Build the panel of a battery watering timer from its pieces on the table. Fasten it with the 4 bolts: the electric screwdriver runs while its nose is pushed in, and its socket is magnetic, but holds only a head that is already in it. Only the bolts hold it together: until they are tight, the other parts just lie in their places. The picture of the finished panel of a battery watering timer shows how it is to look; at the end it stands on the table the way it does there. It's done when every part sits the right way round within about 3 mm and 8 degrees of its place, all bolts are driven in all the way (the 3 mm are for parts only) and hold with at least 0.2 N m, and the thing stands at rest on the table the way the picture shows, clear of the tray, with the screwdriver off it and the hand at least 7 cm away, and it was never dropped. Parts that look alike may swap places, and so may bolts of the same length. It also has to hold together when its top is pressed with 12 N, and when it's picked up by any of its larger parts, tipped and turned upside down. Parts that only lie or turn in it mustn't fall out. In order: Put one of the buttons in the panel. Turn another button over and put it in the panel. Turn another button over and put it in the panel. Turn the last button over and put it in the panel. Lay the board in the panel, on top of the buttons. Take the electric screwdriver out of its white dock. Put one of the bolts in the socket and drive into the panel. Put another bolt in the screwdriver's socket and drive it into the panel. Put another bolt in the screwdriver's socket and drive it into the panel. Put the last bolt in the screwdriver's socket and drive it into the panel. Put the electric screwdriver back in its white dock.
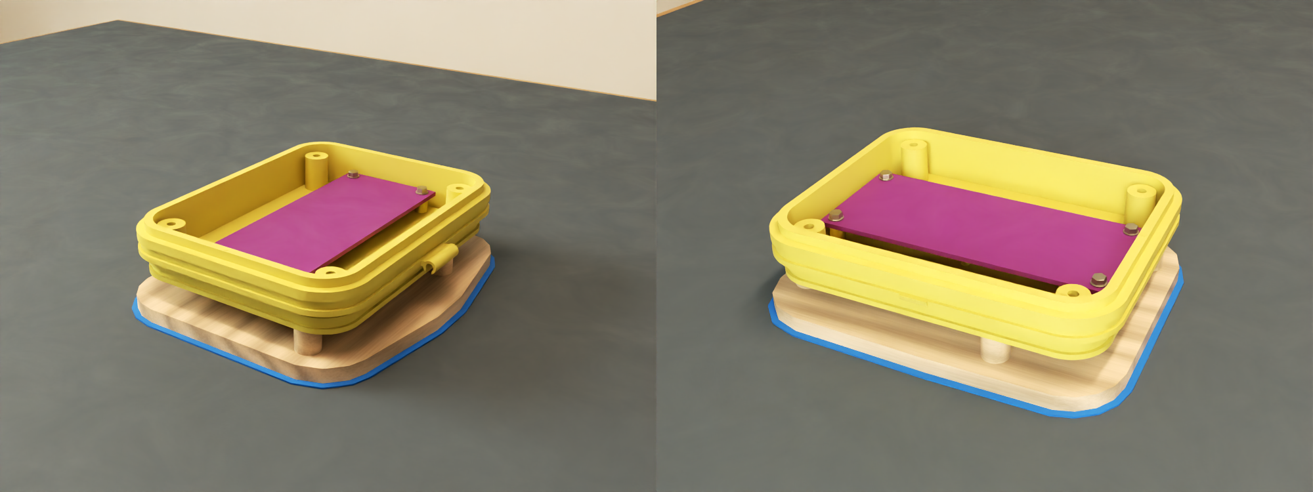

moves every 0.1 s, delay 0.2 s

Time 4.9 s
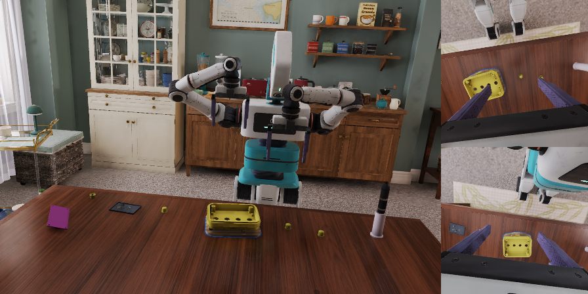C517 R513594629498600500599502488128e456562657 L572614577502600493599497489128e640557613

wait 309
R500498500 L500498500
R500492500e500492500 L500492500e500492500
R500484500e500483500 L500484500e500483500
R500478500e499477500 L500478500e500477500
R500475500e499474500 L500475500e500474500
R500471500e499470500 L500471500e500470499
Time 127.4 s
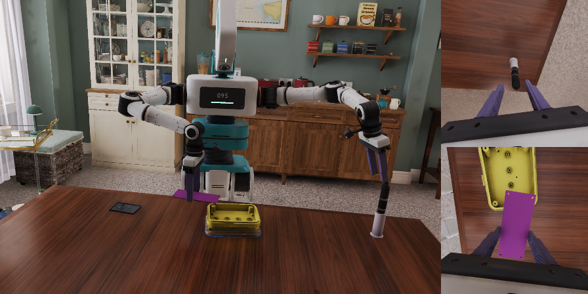C517 R486653572500600502478502402072e415569598 L661618560539592509484497599058e630551631

R552500501499489500500
R547503499500490500500
R539509500500492499500
R527517500499494499500
R516524499499496499500
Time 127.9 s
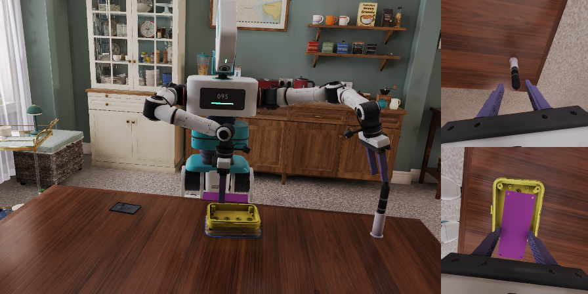C517 R513653572499600503497503400072e441570592 L662618560539592509484497599058e630552631

R509525499
R503523500
R500516501
R500507500
hold
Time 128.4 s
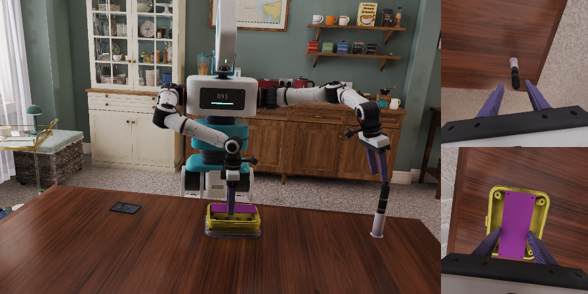C517 R520666572500600502502502400072e451578592 L661618560539592509484497599058e630552631

hold
hold
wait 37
R499501500 L501502500
R499505499 L504509501
R499510499500499500500 L507518502
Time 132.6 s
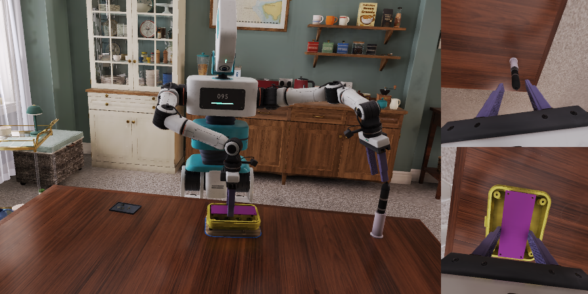C517 R520667572500600502502502400072e451579592 L661618560539592509484497599058e630552631

R500511499 L510526503
R500510499 L511531504
R500508499 L511533504
R500505500 L512532502
R500503500 L511528501
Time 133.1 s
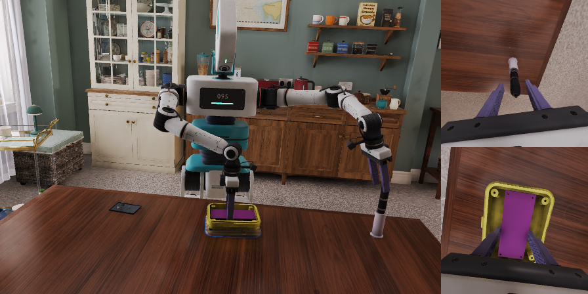C517 R520672572500600502503502400072e451581593 L666631562539592509484497599058e631556631

R500504500 L508523500
L506520500
L505518501
L504516501
L504513501
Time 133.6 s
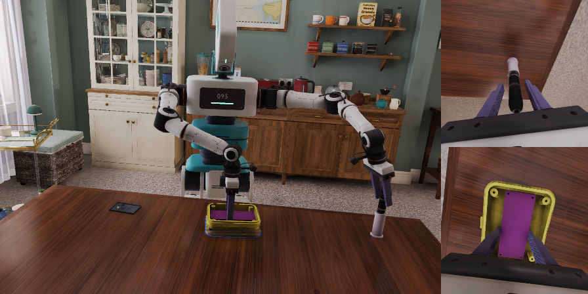C517 R520672572500600502503502400072e452582593 L671644563539592509484497599058e630563629

L502508500
hold
hold
L500500500500500500460
L500500500500500500460
L500500500500500500460
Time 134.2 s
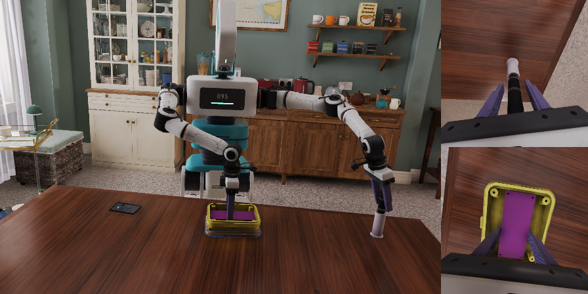C517 R520672572500600502503502400072e452582593 L672649563539592509484497599058e630566628

L500500500500500500460
L500501501501500500470
hold
hold
hold
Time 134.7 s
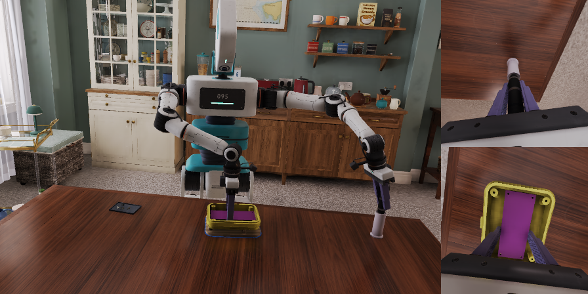C517 R520672572500600502503502400072e452582593 L672649563539592508484498599030e630565628

hold
hold
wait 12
R499503501
hold
R500503502
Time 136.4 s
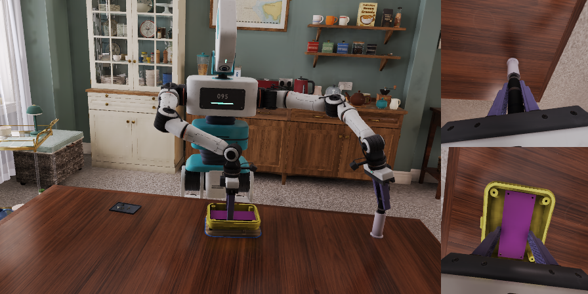C517 R520672572500600502503502400072e452582593 L672649563539592508484498599030e630565628

hold
hold
R499502500
hold
hold
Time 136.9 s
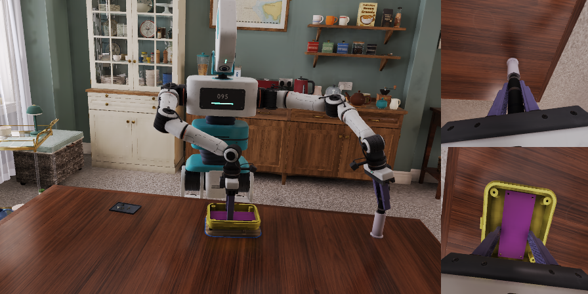C517 R520673572500600502503502400072e452582593 L672649563539592509484497599030e630565628

hold
hold
hold
R499500500500500500514
hold
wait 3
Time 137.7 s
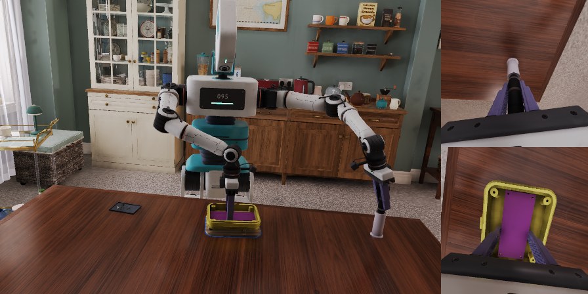C517 R520673572501600501503501400072e451582593 L672649563539592509484497599030e630565628

R501500500
L500500501500500500500
hold
hold
hold
hold
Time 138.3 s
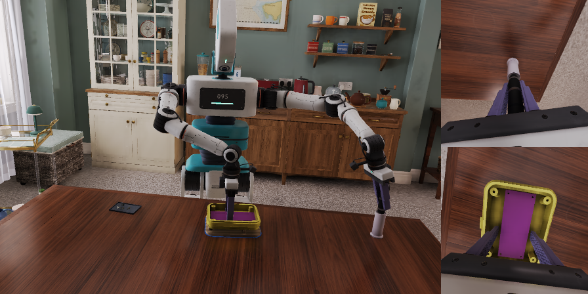C517 R519673572501600502503502400086e451582593 L672649563539592508484498599030e630565629

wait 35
R500499500
R500491500
R500481501
R499469501
R496461502500500501460
R484465505500501501460
R470476508501503500460
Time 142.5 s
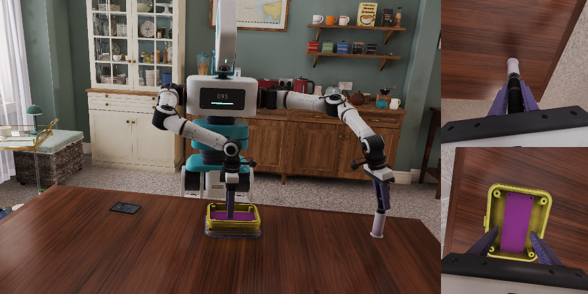C517 R519665572501600501503501400086e450578592 L672649563539592508484498599030e630565629

R458489510501504500500
R452499512501504500500
R451505513501504501460
R451507513501504501463
R451507513501504501500
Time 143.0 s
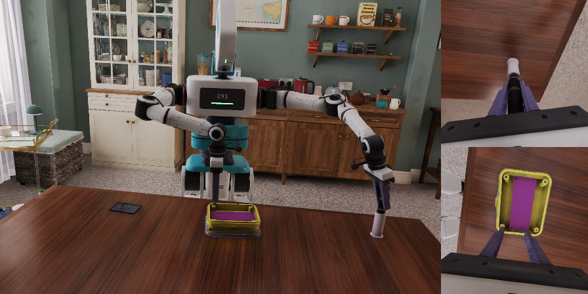C517 R502654577501600501498501400046e430570593 L672649563539592508484498599030e630565629

R452507512501504500500
R452506512500504500500e458497521
R452505513500504501500 Le499498498
R452503512501504501500
R452503511501504501500
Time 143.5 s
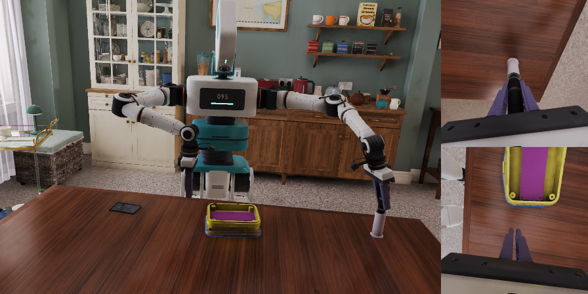C517 R476658584501600501491501400007e405570603 L672649563539592508484498599030e630566629

R452505512501504500500
R452505513500503500500
R451504514500503501500
R451503515500504501500
R451504514501504501500
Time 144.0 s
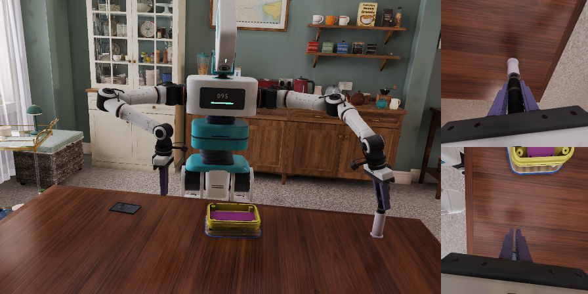C517 R449660591501600501483501401007e385569622 L672649563539592508484498599030e630565629

R451505515501504501500
R451504513500504500500
R451503512500504500500
R453506511500504501500
R456511512500504501500
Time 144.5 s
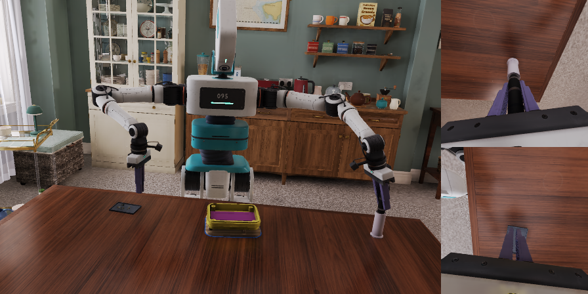C517 R422662599501600501476502403007e372569648 L672649563539592508484498599030e630565629

R466518510
R479524507500502500500
R490524503
R496519501500500501500
R500511501
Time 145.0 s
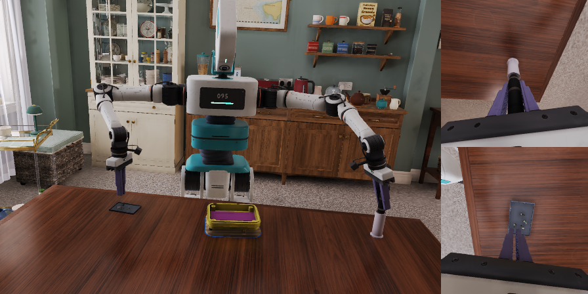C517 R402670605501600501470502405007e369570662 L672649563539592508484498599030e630565629

hold
R500500500
hold
hold
hold
hold
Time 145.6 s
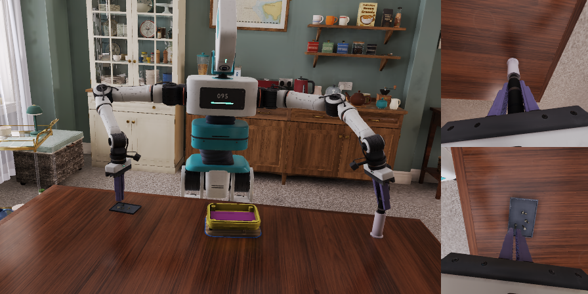C517 R401676605501600501470501405007e369570660 L672649563539592508484498599030e630565629

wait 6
R500502500
R500507500500502500500
R500511499500503500500
R501511499
R501509499
R500507499
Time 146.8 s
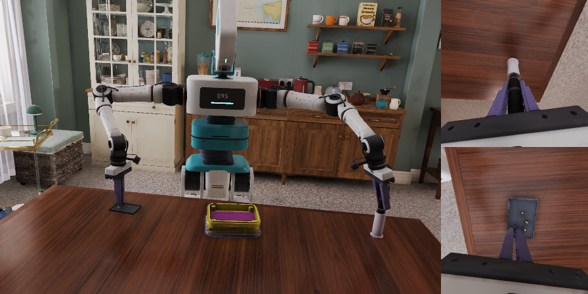C517 R402679605501600501468502405007e369571658 L672649563539592508484498599030e630565629

R500506499
R500504500
hold
R500501500500500500493
hold
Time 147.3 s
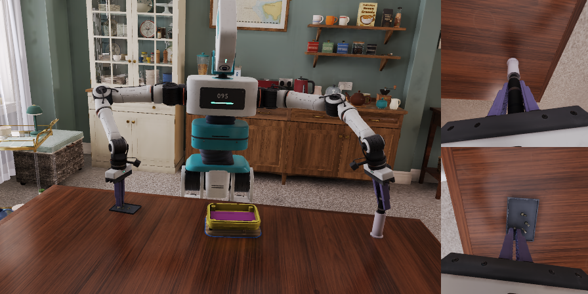C517 R402682605501600501468501405007e370571656 L672649563539592508484498599030e630565629

hold
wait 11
R500500501 L500496501
R500496501 L500486501
R499492501 L499473501
R499488501 L498463499
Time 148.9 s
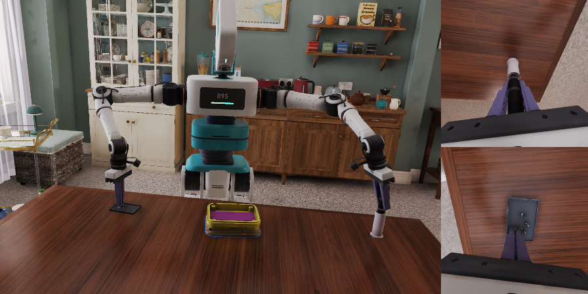C517 R402682605501600501468501405003e370572656 L672649563539592508484498599030e630565629

R500486500 L498459498
R501483499 L499460499
R503481500501500499500 L498461501
R506481500501499497500 L493462502501502500500
R510482499500499495500 L481469503501505501500
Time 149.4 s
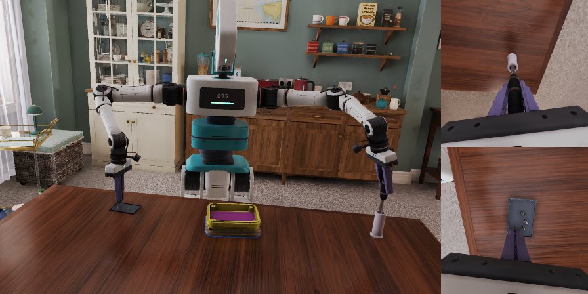C517 R402675605501600501468501405003e369570660 L672630563539592509484498599030e631558632

R513484499500498493500 L465483505501508502500
R517487499500497491500 L454494506501510502500
R522490499500497488500 L449497507501511503500e505495513
R525494499501497487500 L447498508501512503500
R525497499501497486500 L448499509501512503500
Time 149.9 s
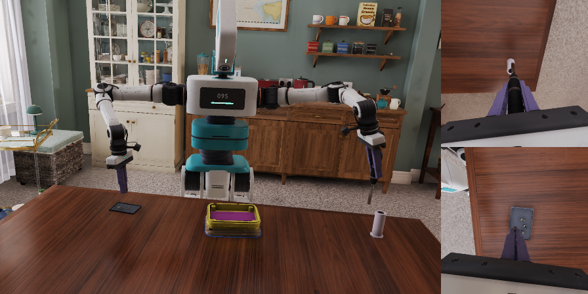C517 R408665604511599502471505404003e369569664 L658617565538592505496496600030e634553638

R526499498500496486500 L449499508501512503500
R526500498499496486500 L448498507501512503500
R526500498499497485500 L448498507501512502500e497493497
R526499497499497485500 L448499507500512502500
R527497496499497486500 L447499507500512502500
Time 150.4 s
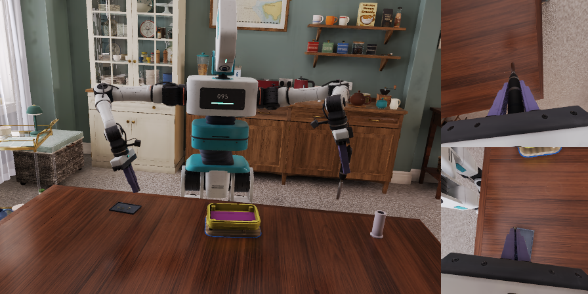C517 R422663603536593503480511403003e369570662 L630617569535594498519495598030e636551642

R527496497499497486500 L449498508501512502500
R527496498499497486500 L449496508501512502500e490490487
R527496499498497486500e502501488 L448496508500512502500
R527496499498497486500 L447495508500512502500
R527496498498497486500 L446496508500512501500
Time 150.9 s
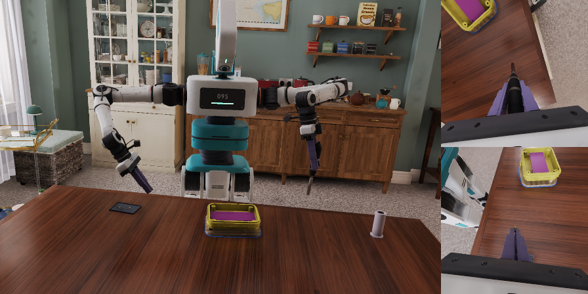C517 R436661602560580505489514402003e370571657 L602616573531594490541496591030e632547636

R527497498498498486500 L446498509500512501500
R526496497498498485500 L447498508499512501500
R525496496498498485500e505507482 L448498508499512501500e474489478
R525496496497498486500 L448498508500512501500
R525495497497499486500 L447497508500512501500
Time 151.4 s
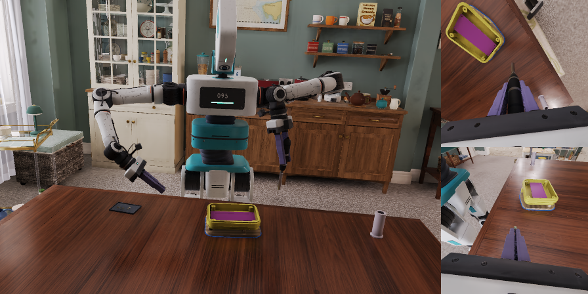C517 R451659600579561505498511401003e371574650 L572614577527595482561497579030e621541625

R526495499498499486500 L447496508499512500500e464489478
R525496498497499487500 L448496508499512500500
R524496499497499488500 L449496507499512500500
R522497500498499489500 L451498507499512500500
R519498500499499491500 L451498508498512500500e460493487
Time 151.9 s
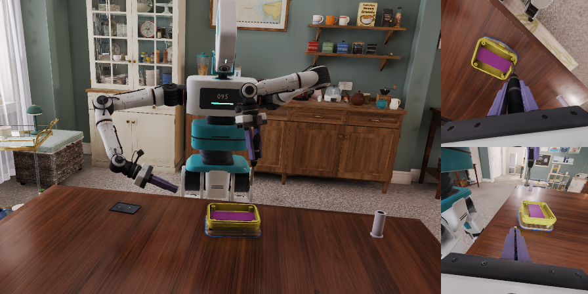C517 R465657598592539505503506400003e375580641 L543613581523594475578498563030e601535612

R516498500499499494500 L450497509498512500500
R514498499499500496500e505505492 L449496509498512500500
R513499499499500497500 L448496509498512499500
R513500500499500497500 L449498508498512499500
R512500501 L451499508498511499500
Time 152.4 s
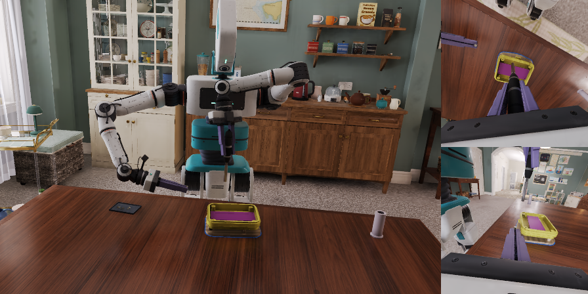C517 R475656598597525506505502400003e379586636 L515611586517593468590498544030e578532605

R512500501500500498500 L455499508498511499500e460499502
R512500501 L463501505499509500500
R510501501 L479506502499505500500
R509500500 L492508500
R507500500 L498504499500501501500
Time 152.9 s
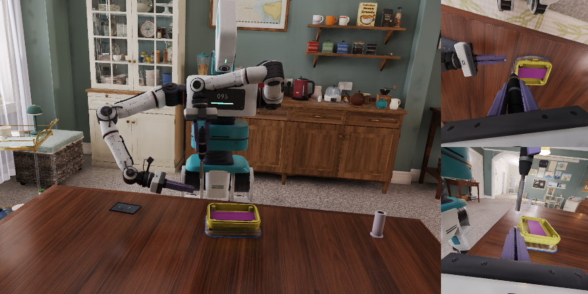C517 R481656598598521506506501400003e381589633 L488611590513592462597497525030e554533606

R504500500
R502500500
hold
hold
hold
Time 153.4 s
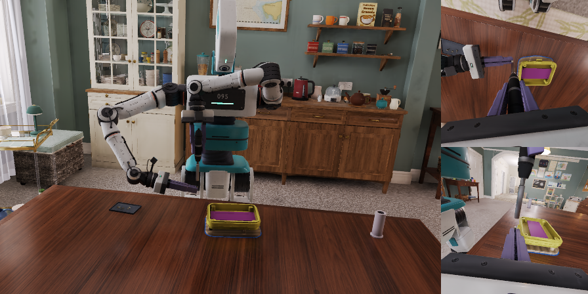C517 R485656598598521506506501400003e382590632 L486613590511592462597497523030e552534605

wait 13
L500500501
L499505500
L499511499
L499512499
L500510500
L500507501
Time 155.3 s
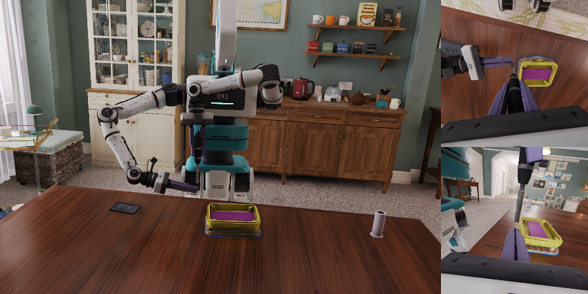C517 R485656598598521506506501400003e382590632 L486617590512592462597497523030e551535605

R500499500 L500505500
L500504500
L501504501
L501506501
L501507500
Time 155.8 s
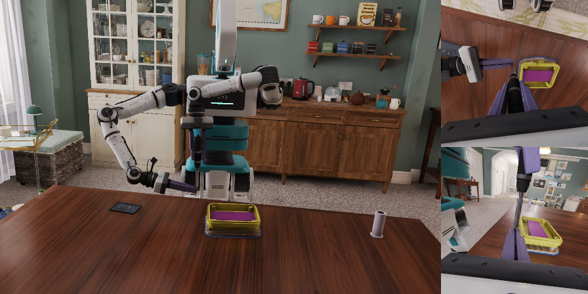C517 R484656598597522506506501400003e382590632 L486620590511592462597498523030e551537604

R500497500500500498500
hold
L501500500
L501497500
hold
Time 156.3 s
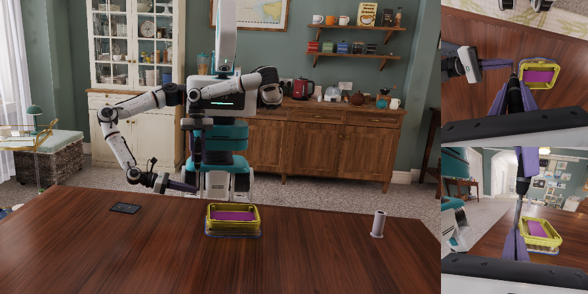C517 R484657598598521505505501400002e382590632 L486621590511592462597498523030e551538604

L500499500
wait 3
R500501500500500500518
hold
L500500500
hold
hold
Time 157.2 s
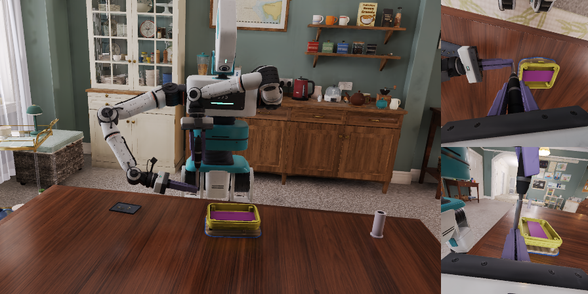C517 R485656598598520506506501400002e382591632 L486621590511592462597497523030e551537604

hold
hold
hold
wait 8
R495499500 L500495500
R485496499 L501487499
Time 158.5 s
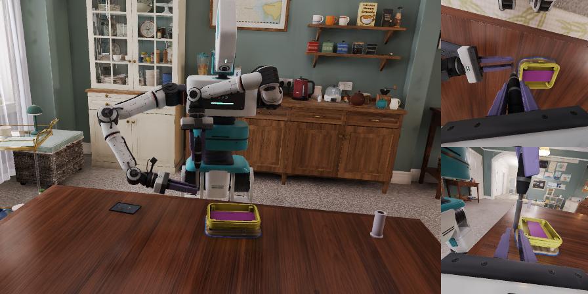C517 R485656598598520506506501400020e382591632 L486621590511592462597497523030e551538604

R472495497498500502488 L506485493
R460497496496499507500 L515492482
R453501497494497514500 L524501472
R451507498490496523500 L530508467
R449511499487494529500e486469523 L530512469
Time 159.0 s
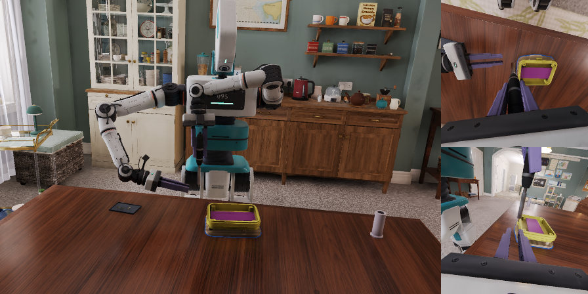C517 R473655597597525505506498400008e378586637 L489616586512592462597497523030e555536604

R447509497487492530500 L524514476
R445508496488491530500 L517517483
R443511497489490531500 L509520491
R442511497490489532500 L503520497
R442509497492488532500 L501518501
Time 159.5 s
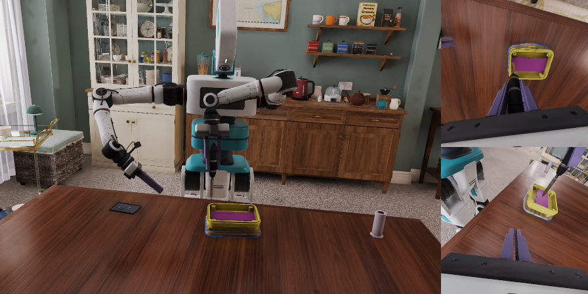C517 R444660596571570505522484404006e371572650 L503624571511592462597498523030e568541601

R442509497494487531500 L501513502
R443511496495487530500
R452514496496489526500
R467521497498492519500
R482524498500495512500 L500499500
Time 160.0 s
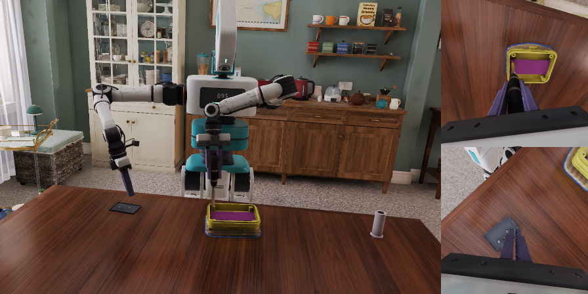C517 R411665595519598502551492414006e370570654 L504632570511592462597497523030e568545599

R493521500
R499514501e502499492
hold
hold
hold
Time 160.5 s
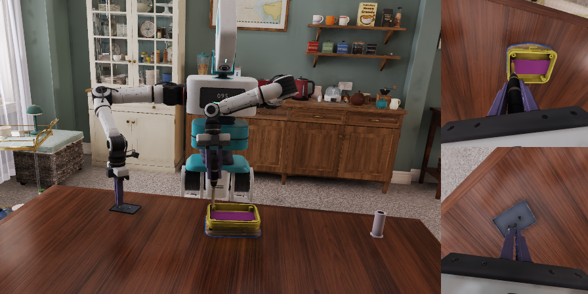C517 R402675594500600502558502419006e372571649 L504632570511592462597497523030e568545599

hold
R500500500
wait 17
L500503500
L499507501
L499507500
L500504499
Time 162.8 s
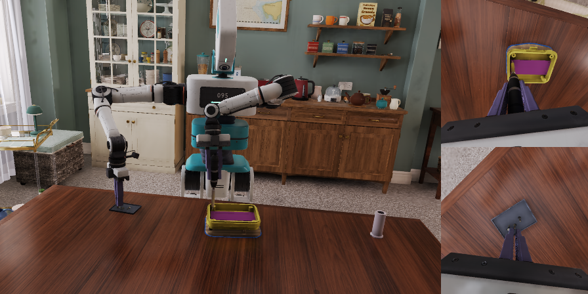C517 R402676594500600502558502419006e372570648 L504633570511592462597497523030e568545599

L500502500
L500501500
L500501500
L500501501
L500501501
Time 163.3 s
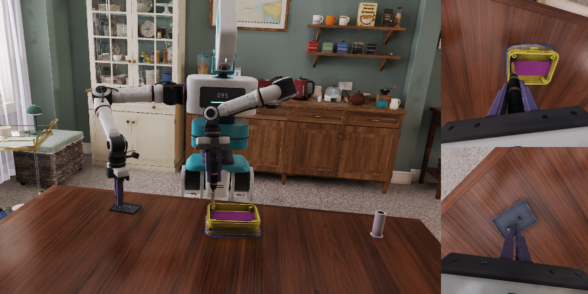C517 R402676594500600502558502419006e372570648 L504636570511592462597497523030e567547599

hold
hold
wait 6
R500500500500499500506
R504500502499495500500 L500501500
R510501504499489500500 L500503499
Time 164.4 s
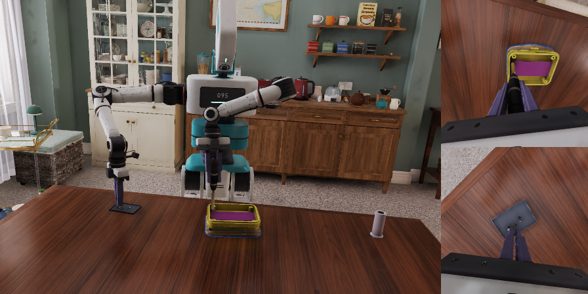C517 R402676594500600502558502419006e372570648 L504636570511592462597497523030e567547599

R516500507500483501500 L500505500
R519498510500479501500 L500505500
R517498509500481500500 L500505500
R512499506500486500500 L499506500
R507500502500492500500 L499506500
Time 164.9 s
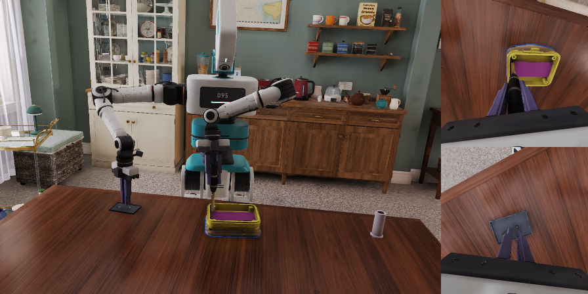C517 R408675597499600501578502438012e372571648 L504638570512592462597497523030e567548598

L500505500
L500505500
hold
hold
hold
